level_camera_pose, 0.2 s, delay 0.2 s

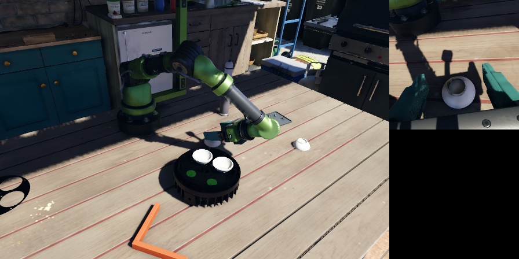R 95 534 806, -64 47 61, 69 -1 73, 80. Camera 590, 2 55 83, 100 -4 0
R524633451436547561569499573080

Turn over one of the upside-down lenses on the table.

R522641453436547561569499573074
